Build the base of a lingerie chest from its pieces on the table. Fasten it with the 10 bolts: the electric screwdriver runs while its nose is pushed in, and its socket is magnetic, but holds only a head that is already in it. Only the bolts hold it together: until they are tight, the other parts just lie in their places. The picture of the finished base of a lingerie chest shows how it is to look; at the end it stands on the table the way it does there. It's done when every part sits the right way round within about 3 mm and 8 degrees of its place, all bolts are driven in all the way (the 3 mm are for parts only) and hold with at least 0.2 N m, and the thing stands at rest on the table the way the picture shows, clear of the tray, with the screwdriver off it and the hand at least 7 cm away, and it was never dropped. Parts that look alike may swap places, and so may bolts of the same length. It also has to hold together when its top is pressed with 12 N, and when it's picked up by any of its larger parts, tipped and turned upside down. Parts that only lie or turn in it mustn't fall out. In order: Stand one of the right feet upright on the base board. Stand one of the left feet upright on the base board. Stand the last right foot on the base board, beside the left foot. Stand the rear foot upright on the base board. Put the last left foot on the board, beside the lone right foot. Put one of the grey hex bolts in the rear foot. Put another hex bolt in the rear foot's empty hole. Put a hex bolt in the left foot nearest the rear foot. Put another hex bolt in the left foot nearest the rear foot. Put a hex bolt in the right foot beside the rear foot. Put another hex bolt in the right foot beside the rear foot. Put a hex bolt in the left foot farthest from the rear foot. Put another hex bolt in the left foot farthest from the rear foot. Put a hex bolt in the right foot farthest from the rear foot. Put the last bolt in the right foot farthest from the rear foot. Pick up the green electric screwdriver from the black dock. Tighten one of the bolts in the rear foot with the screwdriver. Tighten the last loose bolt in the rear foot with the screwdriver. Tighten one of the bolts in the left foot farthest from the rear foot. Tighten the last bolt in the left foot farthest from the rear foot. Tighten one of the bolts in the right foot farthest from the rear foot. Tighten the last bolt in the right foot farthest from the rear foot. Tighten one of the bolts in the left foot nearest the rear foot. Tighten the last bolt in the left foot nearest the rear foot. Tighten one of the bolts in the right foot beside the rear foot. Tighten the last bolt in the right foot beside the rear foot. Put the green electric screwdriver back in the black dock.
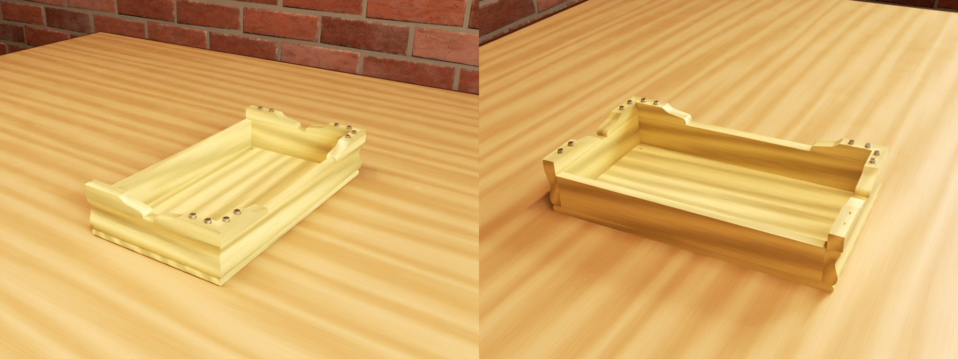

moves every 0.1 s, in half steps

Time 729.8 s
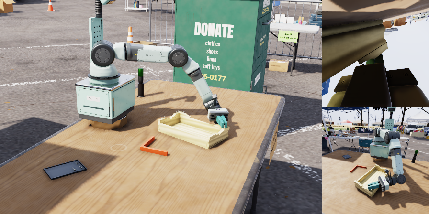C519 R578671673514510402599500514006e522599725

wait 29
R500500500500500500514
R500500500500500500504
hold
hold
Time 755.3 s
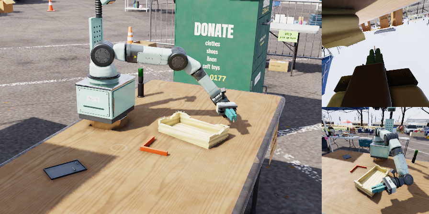C519 R590665678517510402599500517006e522603723

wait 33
R498500498
R493502497
R491502497
R491502497
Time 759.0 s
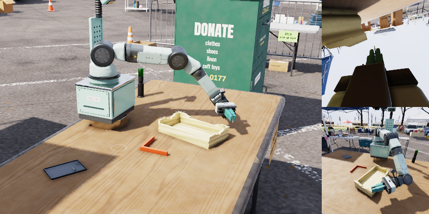C519 R589665678517510402598500517006e522602723

R490502498
R488502498
R488502498
R490504498
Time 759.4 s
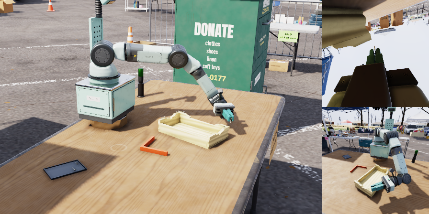C519 R586665678517510402598500517006e522600722

R490504498
R490504498
R490504498
R489504496
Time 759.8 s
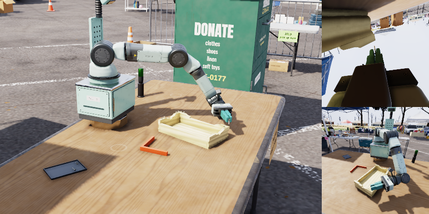C519 R584666677517510402598500517006e522598722

R489504496
R490506498
R492506499e501504492
R494506499
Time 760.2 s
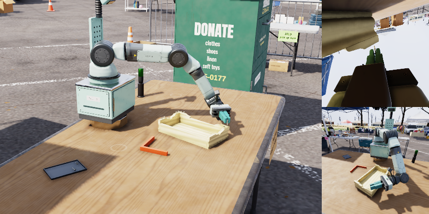C519 R582667676517510402599500517006e522598721

R493510497
R494510499
R496508499
R498506500
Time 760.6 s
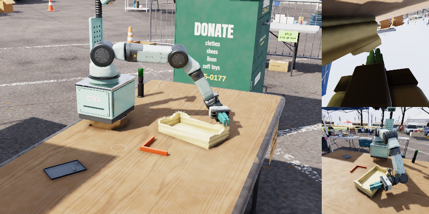C519 R581669676517510402599500517006e522599720

R498504500
hold
R500500498
R502500498
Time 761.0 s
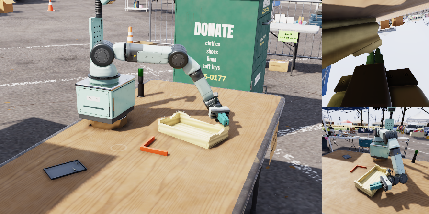C519 R581670676517510402599500517006e522599721

R502500500
R500502502
R498502502
R498502502
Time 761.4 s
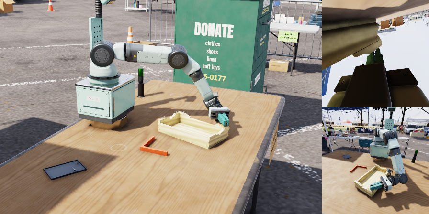C519 R581670676517510402599500517006e522600721

R500500500
R502500498
hold
R502502500
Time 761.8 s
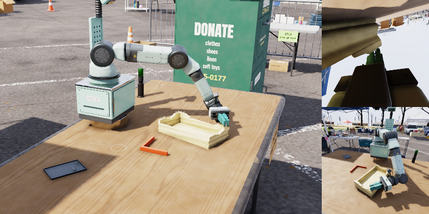C519 R581670676517510402599500517006e522600721

hold
hold
R498502500
hold
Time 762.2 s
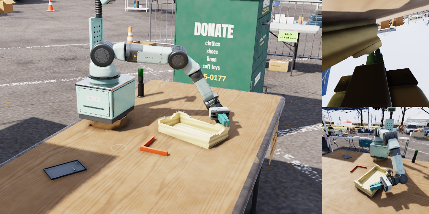C519 R581671676517510402599500517006e522600721

R500504500
R500506500
hold
R500502500
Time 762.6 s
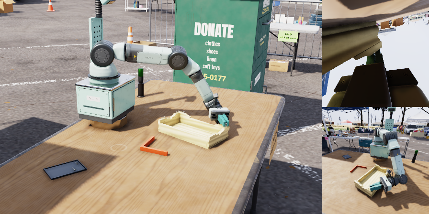C519 R581671676517510402599500517006e522601721

R500502500
hold
hold
hold
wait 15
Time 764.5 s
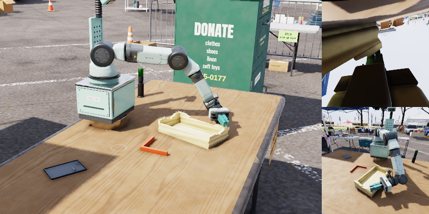C519 R581672676517510402599500517006e522601721

hold
R500500500500500500514
R500500500500500500504
hold
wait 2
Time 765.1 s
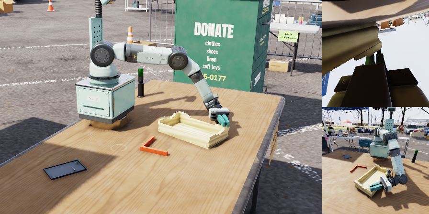C519 R581672676517510402599500517010e522601721

R499496504
R498492510
R498486514
R496478513
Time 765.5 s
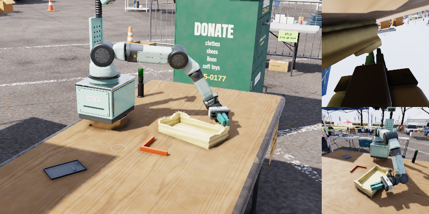C519 R580670678517510402598500517010e522599722

R484472500502506500500
R465472483504516501500
R438476467506526501500
R412482457508534499518e499456454
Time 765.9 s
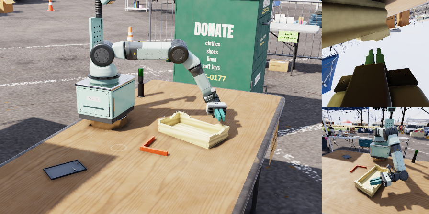C519 R573664675507513401600500507010e522591719

R401488448510540498500
R396492443510544498500
R399494447510544498500
R397496447512548496500
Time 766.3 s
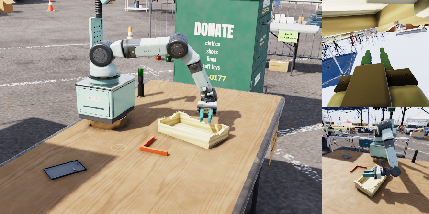C519 R551662664478520405597499477028e521582707

R395500451511552494500e484476423
R398502455511554494500
R396502455511558492500
R399502459511560490500
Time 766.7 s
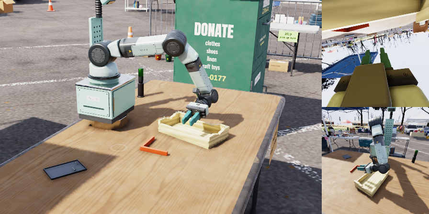C519 R528662654444530423581498441028e516577690

R403504464510562488500
R406504468510564486500
R413506473508564485500e452486412
R419508474506564485500
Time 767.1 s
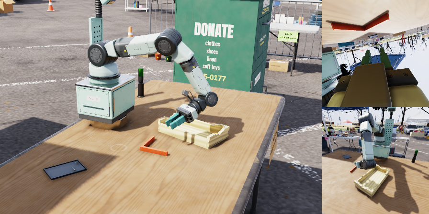C519 R510663648421539452551497414028e507573673

R425506475504564485500
R434504478502560486500
R438506479500560484500
R443506482500562484500
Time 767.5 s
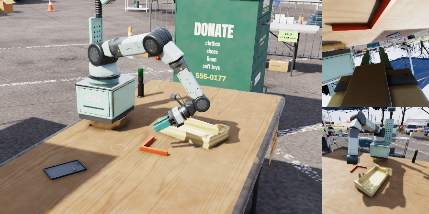C519 R493664643414551498500495400028e495570657

R445508482498562484500e428488436
R446510480496562484500
R449510482494562487500
R453508481492562487500
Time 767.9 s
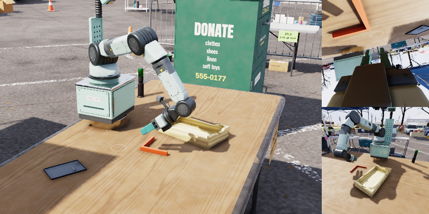C519 R481666639428561533454494411028e479567645

R455508483490562487500
R459508482488560490500
R460508480487560492500e421482470
R460508478487560492500
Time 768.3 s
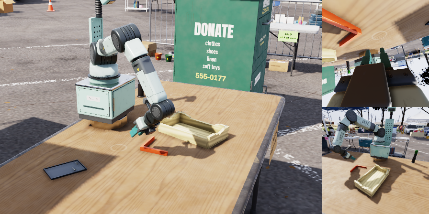C519 R472668635454570555419493442028e462563638

R462506477485562492500
R466504479485560494500
R464506479486560498500
R464506479484560500500
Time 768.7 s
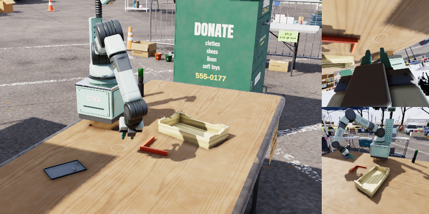C519 R464669631484577561402492485028e447558635

R464506479484562500500
R464504479484560502500
R462504477484560504500
R464504475485560506500e445478508
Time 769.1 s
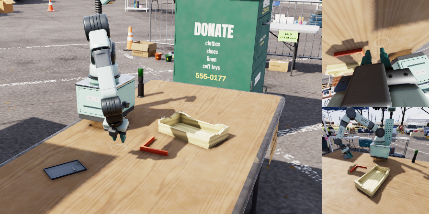C519 R456671626509584553406490532028e434552637

R464506475487560508500
R464508475487560508500
R464508477489558510500
R462506477492558511500
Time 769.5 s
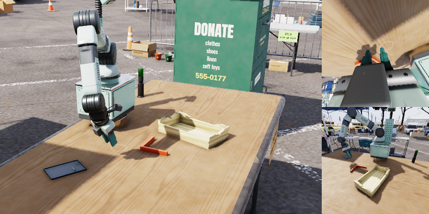C519 R448672621524590537430489571028e425549639

R462508475492560513500
R460510476492560513500
R460510478494560515500
R460510478496560515500
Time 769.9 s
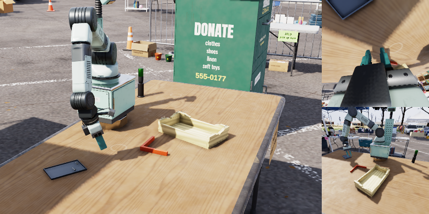C519 R439674616527594520470488595028e422546641

R460510478498558516500
R456510478500560516500
R459510480502560516500
R459510482504560516500
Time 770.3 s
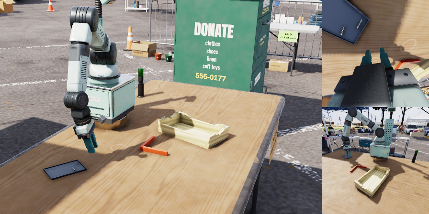C519 R430676611522597510517486598028e424546641

R461510484506558513500
R461512482506558513500
R459514482508560515500
R461516486510558513500e518524485
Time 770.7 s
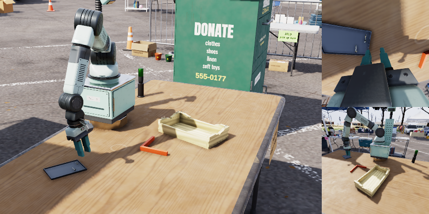C519 R422679607516599507559485579028e429549638

R468520487509552509500
R472526488509542507500
R483520493507526505500
R493508497
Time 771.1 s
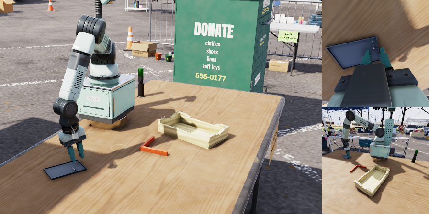C519 R416683605513599509580484557028e431555635

hold
hold
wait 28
R500502500500502500482
R500506500
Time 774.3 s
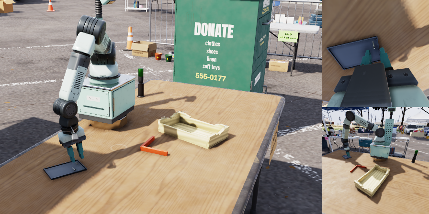C519 R416684605513599509582485556028e431556635

R500508502
R500510502
R500512500500502500500
R500512500
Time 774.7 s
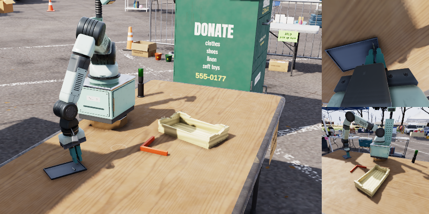C519 R416686605513599509582484555010e430557634

R500510500
R500512500
R500512500
R500512500
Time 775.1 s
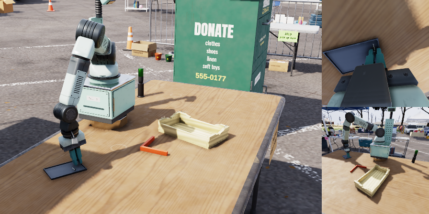C519 R416688605513599509582485555010e430559633

R500510500
R500508498
R500500500
hold
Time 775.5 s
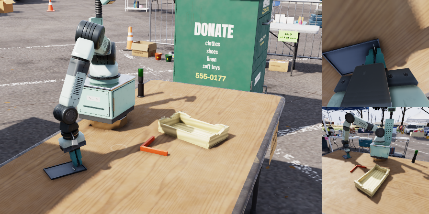C519 R415690605513599509582485555010e430560633

hold
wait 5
R500500500500500500490
R500500498
hold
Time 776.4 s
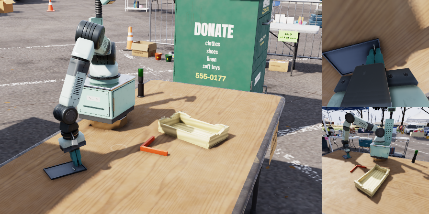C519 R415690605513599509582485555006e430560633

hold
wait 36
R502480502498496498500
R506454501498490498500
R515434506495476497500
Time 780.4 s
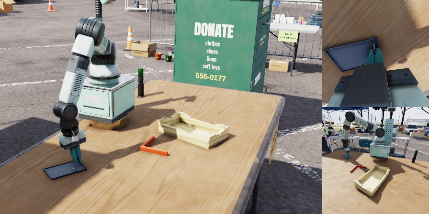C519 R416685605513599508580485558006e430556635

R528422512491458493500
R537426515491448491500
R539440516492444489500
R543450516492440487500
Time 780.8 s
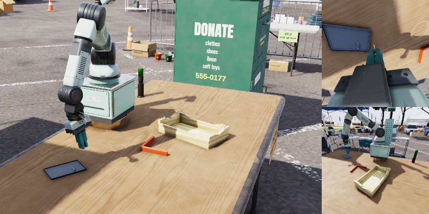C519 R423670608517598506554486583006e430542643

R543456518492440487500
R541464520496442486500
R541468520496442484500
R541474520498442484500
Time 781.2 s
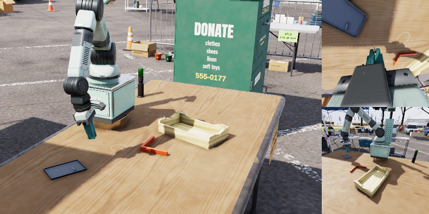C519 R433661612523597510510487599006e427535648

R541474520500442484500
R540476522502442486500e491494505
R540478522504442485500
R540482522506442485500
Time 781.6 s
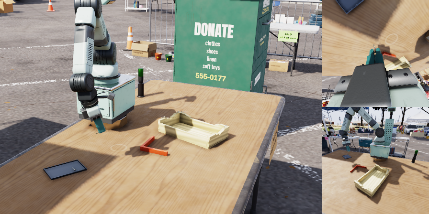C519 R442656617527594522465488593006e426534650

R540484524506442485500
R542484526508440487500
R542484526510440488500
R540488526511442490500
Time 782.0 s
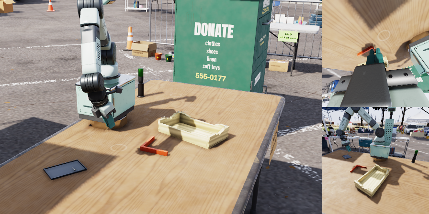C519 R450652622523589539427489568006e429535649

R540490524511442490500
R538490523513442492500
R536492523515442492500
R538494525515440494500
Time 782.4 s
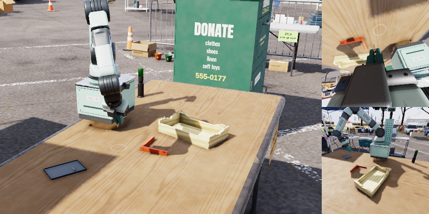C519 R459650627508584554405491529006e436539646

R538494523516440496500e540524486
R538492521514442500500
R538492521514442500500
R538492523514440502500
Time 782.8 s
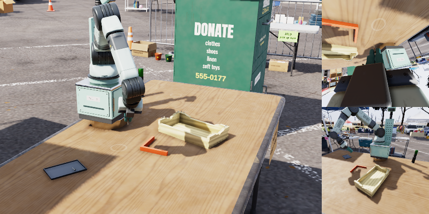C519 R466649631486578561401492488006e446544643

R538492523515442504500
R538492521515440506500
R538494521515440508500
R541492520513440508500e565524512
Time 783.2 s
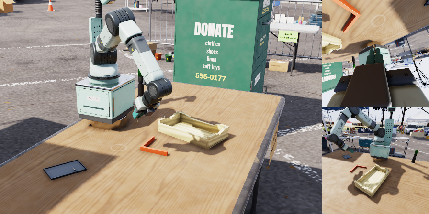C519 R476647636454569555420493441006e461549645

R541492518511442508500
R543492518510440511500
R547492517508440513500
R549492517506442513500
